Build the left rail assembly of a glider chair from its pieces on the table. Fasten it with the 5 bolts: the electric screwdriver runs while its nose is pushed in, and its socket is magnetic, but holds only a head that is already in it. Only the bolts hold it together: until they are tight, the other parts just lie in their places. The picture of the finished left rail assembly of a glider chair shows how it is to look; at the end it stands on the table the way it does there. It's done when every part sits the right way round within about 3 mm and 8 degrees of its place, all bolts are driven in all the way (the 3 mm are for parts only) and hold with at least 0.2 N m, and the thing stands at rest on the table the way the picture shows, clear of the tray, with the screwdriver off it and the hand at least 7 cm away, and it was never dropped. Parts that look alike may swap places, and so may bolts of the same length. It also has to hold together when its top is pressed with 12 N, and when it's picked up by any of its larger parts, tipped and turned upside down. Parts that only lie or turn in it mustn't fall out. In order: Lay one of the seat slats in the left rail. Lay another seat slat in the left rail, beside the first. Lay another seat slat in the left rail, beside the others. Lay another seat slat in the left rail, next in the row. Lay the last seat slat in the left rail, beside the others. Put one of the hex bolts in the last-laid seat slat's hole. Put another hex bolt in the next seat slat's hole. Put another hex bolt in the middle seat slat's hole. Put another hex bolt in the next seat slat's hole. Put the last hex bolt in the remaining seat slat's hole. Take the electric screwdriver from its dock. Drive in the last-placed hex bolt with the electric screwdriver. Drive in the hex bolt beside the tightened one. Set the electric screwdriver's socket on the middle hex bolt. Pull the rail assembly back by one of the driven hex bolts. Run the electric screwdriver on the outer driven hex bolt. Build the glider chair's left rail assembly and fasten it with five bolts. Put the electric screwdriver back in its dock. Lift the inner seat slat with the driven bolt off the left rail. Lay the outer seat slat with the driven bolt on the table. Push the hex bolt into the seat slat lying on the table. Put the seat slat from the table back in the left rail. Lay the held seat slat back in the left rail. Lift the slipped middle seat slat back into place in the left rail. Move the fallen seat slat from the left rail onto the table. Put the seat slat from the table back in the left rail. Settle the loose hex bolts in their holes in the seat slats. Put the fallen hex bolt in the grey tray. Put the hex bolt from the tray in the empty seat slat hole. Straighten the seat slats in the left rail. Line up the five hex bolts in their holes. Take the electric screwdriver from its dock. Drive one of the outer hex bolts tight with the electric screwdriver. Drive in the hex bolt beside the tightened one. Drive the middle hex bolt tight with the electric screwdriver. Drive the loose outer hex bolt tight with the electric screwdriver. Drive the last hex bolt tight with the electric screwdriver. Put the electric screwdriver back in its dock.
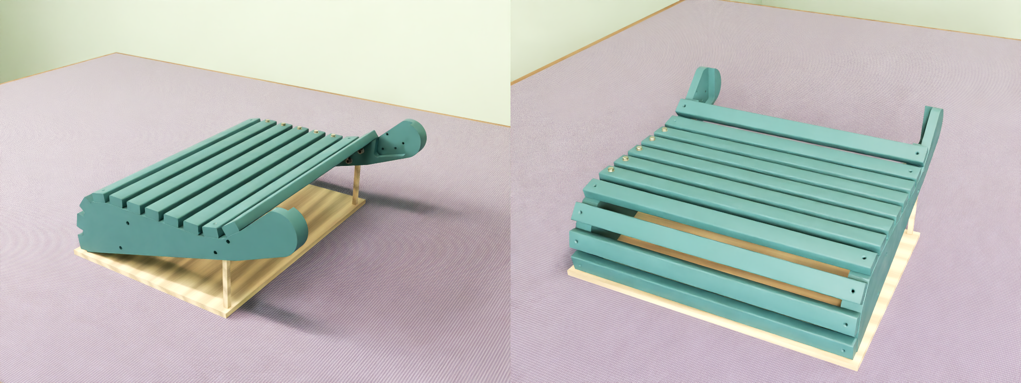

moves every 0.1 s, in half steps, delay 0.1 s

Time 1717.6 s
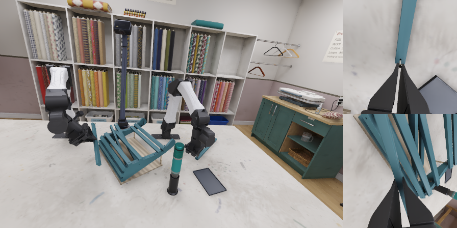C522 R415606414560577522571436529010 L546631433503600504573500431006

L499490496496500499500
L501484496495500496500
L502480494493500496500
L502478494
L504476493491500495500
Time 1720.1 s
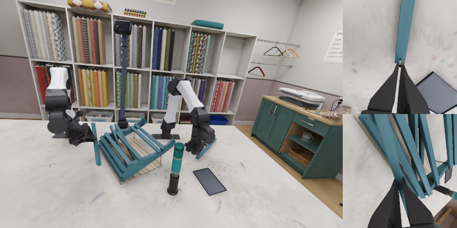C522 R415606414560577522571436529010 L547629432505600501573497432006

hold
hold
hold
hold
hold
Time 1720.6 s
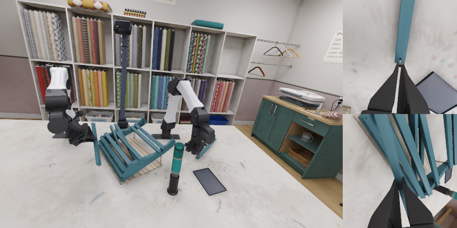C522 R415606414560577522571436529010 L547629432505600501573497432006

hold
hold
hold
hold
hold
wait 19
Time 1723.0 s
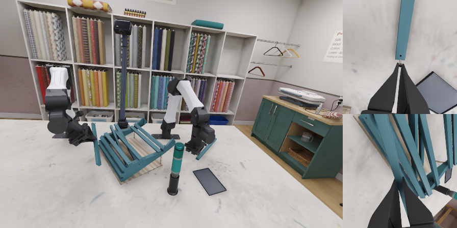C522 R415606414560577522571436529010 L547629432505600501573497432006

hold
hold
hold
hold
hold
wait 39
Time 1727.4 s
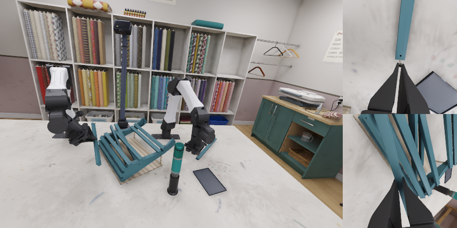C522 R415606414560577522571436529010 L547629432505600500573497432006

hold
hold
hold
hold
hold
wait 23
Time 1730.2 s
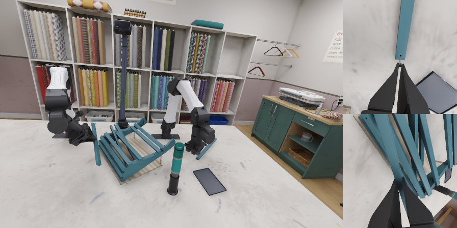C522 R415606414560577522571436529010 L547629432505600500573497432006

hold
hold
hold
hold
hold
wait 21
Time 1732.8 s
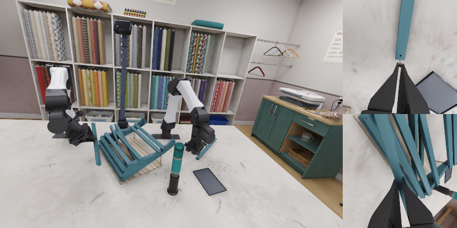C522 R415606414560577522571436529010 L547629432505600500573497432006

hold
hold
hold
hold
hold
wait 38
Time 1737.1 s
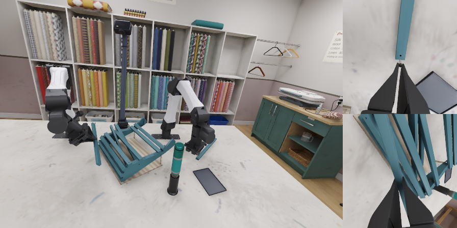C522 R415606414560577522571436529010 L547629432505600500573497432006

hold
hold
hold
hold
hold
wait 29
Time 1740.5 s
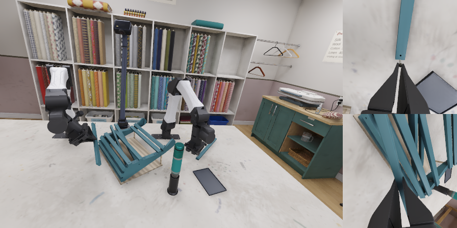C522 R415606414560577522571436530010 L547629432505600500573497432006

hold
hold
hold
hold
hold
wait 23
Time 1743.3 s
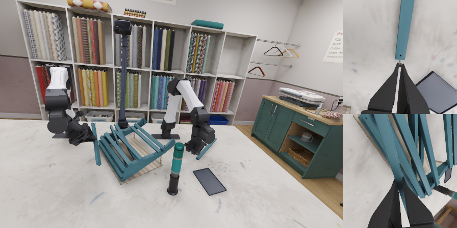C522 R415606414561577522571436530010 L547629432505600500573497432006

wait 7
L504492501499498498500
L505496504501496496500
L507496504502494494500
L509494505502494492500
L511494505502494492500
L510494507502494492500
L511494505502494492500
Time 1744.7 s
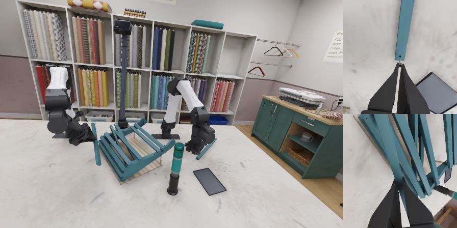C522 R415606414561577522571436530010 L547629433506600501574496432006

hold
hold
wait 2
L504496501
hold
hold
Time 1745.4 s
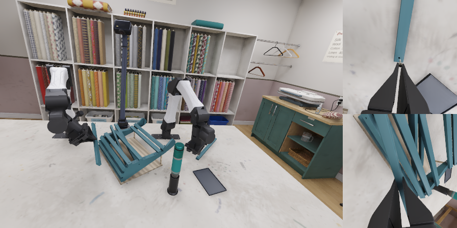C522 R415606414561577522571436530010 L548628433508600502575495433006

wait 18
L504498499501502498500
L502498499500504500500
L503498497
hold
hold
hold
hold
hold
hold
hold
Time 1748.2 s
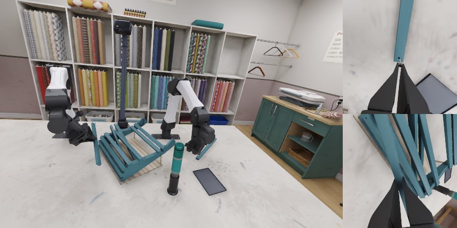C522 R415606414561577522571436530010 L548628433508600502574496433006

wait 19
L502498499501500498500
L504498501501498498500
L504498501501496496500
hold
hold
hold
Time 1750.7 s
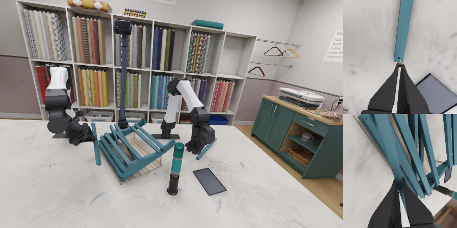C522 R415605414561577522571436530010 L548628433508600502574495433006

hold
L504498501
hold
hold
hold
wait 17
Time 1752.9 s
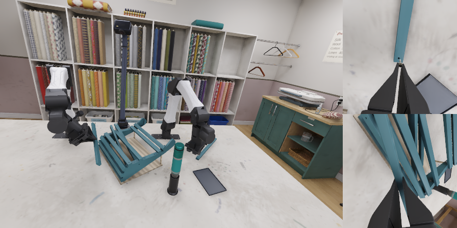C522 R415605414561577522571436530010 L548628433509600502575495434006

hold
hold
hold
hold
hold
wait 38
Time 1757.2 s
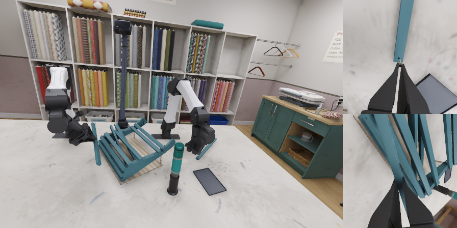C522 R415605414561577522571436530010 L548628433509600502575495434006

hold
hold
hold
hold
hold
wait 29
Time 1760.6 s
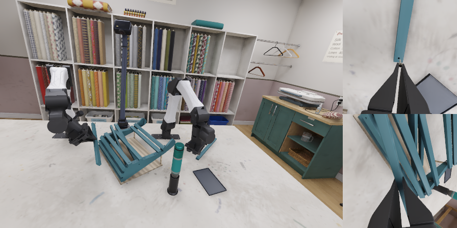C522 R415605414561577522571436530010 L548628433509600502575495434006

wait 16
L502498501500498500500
L499500498498500501500
L497500497
hold
hold
hold
hold
hold
hold
hold
hold
hold
hold
hold
hold
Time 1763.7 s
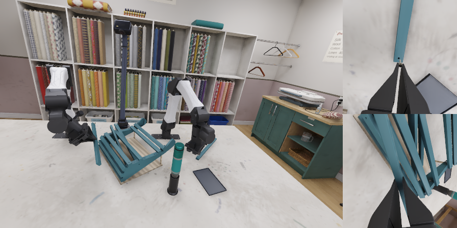C522 R415605414561577522571436530010 L548628433508600502575495434006

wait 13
L498506499501500502500
L499514502505500504500
L499520504507500504500
L499524504509500505500
L499526504509500505500
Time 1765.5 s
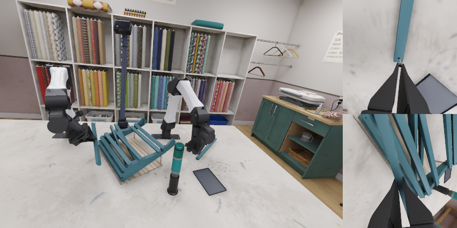C522 R415605414561576522571436530010 L548629433508600503575496434006

L499522504509500505500
L499518502
hold
hold
hold
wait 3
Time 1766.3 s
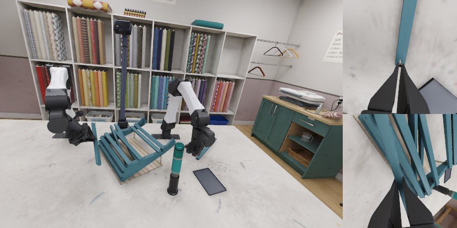C522 R415605414561576522571436530010 L548631434507600506575499434006

hold
hold
hold
hold
hold
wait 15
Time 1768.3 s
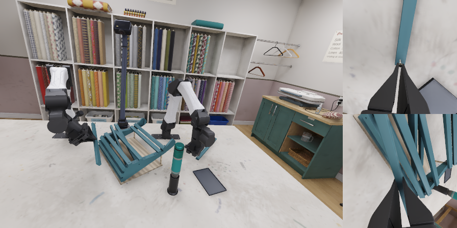C522 R415605414561576522571436530010 L548631434507600506575499434006

hold
hold
hold
hold
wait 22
L500506500502500501500
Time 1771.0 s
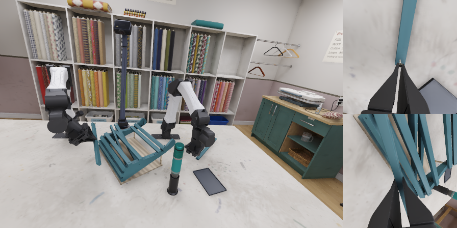C522 R415605414561576522571436530010 L548631434507600506575499434006

L503492497496500499500
L504482495493500496500
L504478493491500495500
L504476493
L504476493491500495500
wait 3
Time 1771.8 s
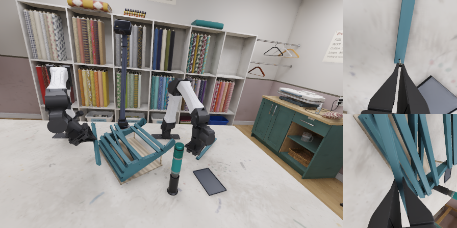C522 R415605414561576522571436530010 L548629433508600504575497434006

hold
hold
hold
hold
hold
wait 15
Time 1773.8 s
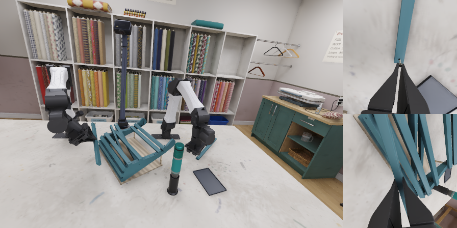C522 R415605414561576522571436530010 L548629433508600504575497434006

L501490496
L500496494496506501500
L500500494497510503500
L498500491497512503500
L498500491496514505500
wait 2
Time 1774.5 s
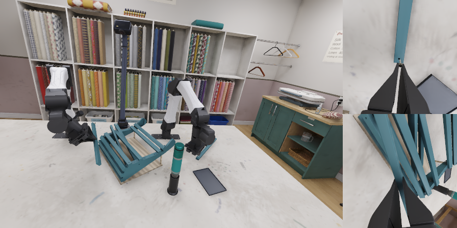C522 R415605414561576522571436530010 L548629433507600503572497431006

hold
hold
hold
hold
hold
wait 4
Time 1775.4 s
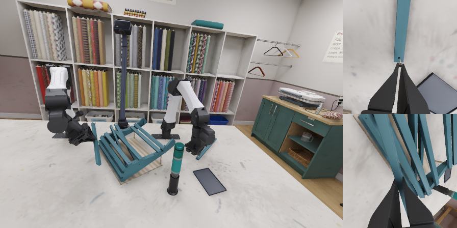C522 R415605414561576522571436530010 L548629433506600503571498429006

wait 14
L502496499500498500500
L504496501501496498500
L504496501501494496500
L503496503
hold
hold
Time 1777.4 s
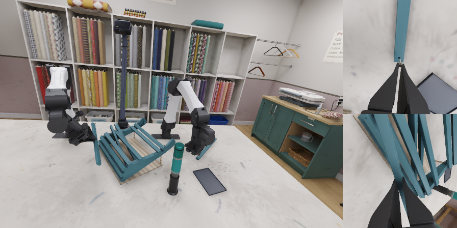C522 R415605414561576522570436530010 L548629433506600503571498430006

hold
hold
L504496501
hold
hold
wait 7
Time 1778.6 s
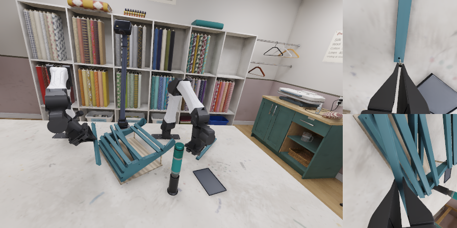C522 R415605414561576522570436530010 L548629433507600503572497430006

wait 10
L501504502502498501500
L499514504506500502500
L499520504507500504500
L498524506509500505500
L498526508
L498524508509500505500
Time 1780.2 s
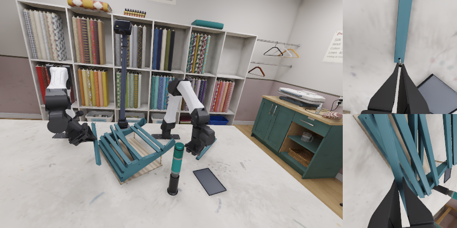C522 R415605414561576522570436530010 L548630433506600504572499430006

L498518506
hold
hold
hold
hold
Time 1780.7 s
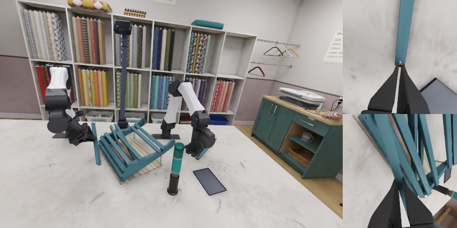C522 R415605414561576522570436530010 L548632434505600507572501430006

hold
hold
hold
hold
hold
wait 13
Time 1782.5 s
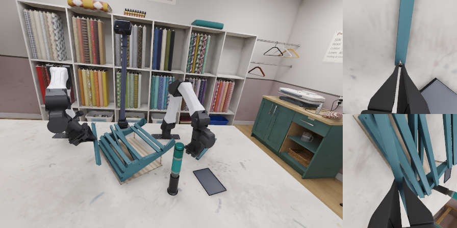C522 R415605414561576522570436530010 L548632434505600507572501430006

hold
hold
hold
hold
hold
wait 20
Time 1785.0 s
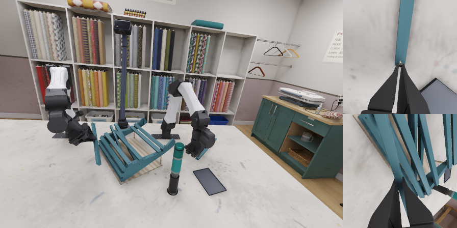C522 R415605414561576522570436530010 L548632434505600507572501430006

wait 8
L499510504
L499512504506500502500
L499514504
L498516506505500504514
L498514506505500504506
hold
hold
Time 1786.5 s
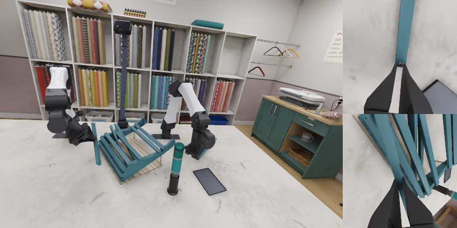C522 R415605414561576522570436530010 L547633434504600508572503431012

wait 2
L499504502502500501500
L501486496495500496500
L502466492488500492500
L506444487481500488500
L506430485473500486500
L506434487
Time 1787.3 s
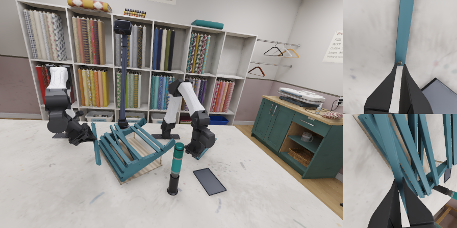C522 R415605414561576522570436530010 L548631433506600505572499430012

hold
hold
hold
hold
hold
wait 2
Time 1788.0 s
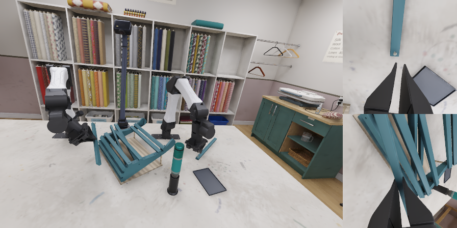C522 R415605414561576522570436530010 L548624431510599496571490431012

hold
hold
hold
hold
hold
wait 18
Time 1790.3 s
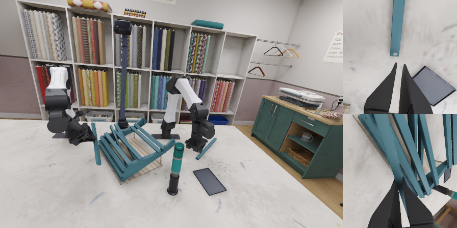C522 R415605414561576522570436530010 L548624431510599496571490431012

hold
hold
hold
hold
hold
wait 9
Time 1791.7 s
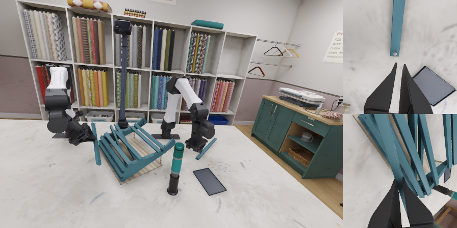C522 R415605414561576522570436530010 L548624431510599496571490431012

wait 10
L501494504498496499532
L503490509499488498500
L506488514497478497500
L507484519495464496500
L508482523493450496500
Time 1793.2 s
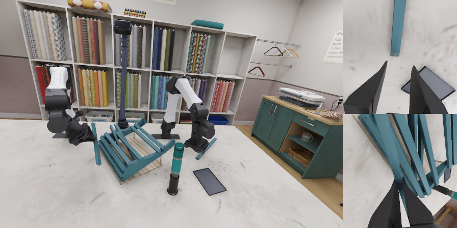C522 R415605414561576522570436530010 L549624432510599496573490433044

L509480528493440496500
L506478529493434496500
L504478528493430496500
L502478528491428495500
L501478525491428495500
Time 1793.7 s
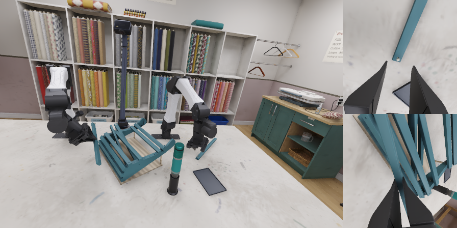C522 R415605414561576522570436530010 L549624436511599498589489455044

L500478523491426495500
L500480521491426495500
L499480518491426495500
L499480516490426493500
L499480516490426493500
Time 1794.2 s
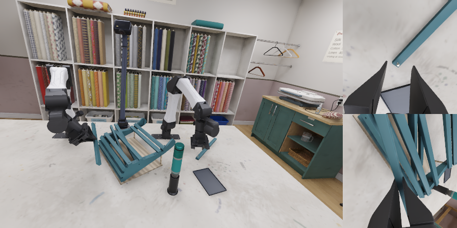C522 R415605414561576522570436530010 L548624440511599500599489489044

L497480516492426493500
L498480514492426493500
L496482513492426493500
L497482510492426493500
L498482508490426493500
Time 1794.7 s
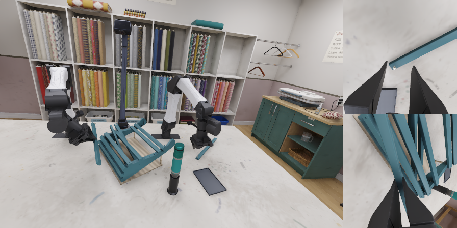C522 R415605414561576522570436530010 L547623443512599502596488524044

L500480506490426493500
L501480504490426493500
L501480504490426491500
L501482502492426491500
L502482501492426491500
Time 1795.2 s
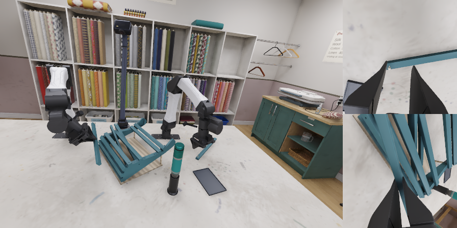C522 R415605414561576522570436530010 L546623445512599503582488556044

L504482499492424491500
L505482497490424491500
L507482496490424491500
L507482496490426491500
L507482496490426491500
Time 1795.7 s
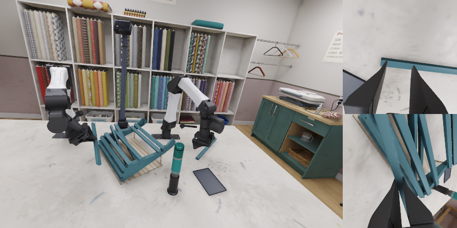C522 R415605414561576522570436530010 L545623445512599505556488582044

L510482495491426489500
L512482495493426490500
L512482493493426490500
L514482494493426490500
L516480494491426489500
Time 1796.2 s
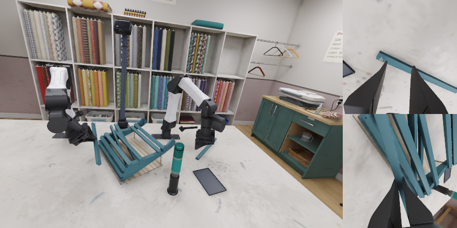C522 R415605414561576522570436530010 L546623445512599507524490596044

L519480493491426489500
L521480494491426489500
L523480494491426487500
L524480495491426487500
L526480495491426487500
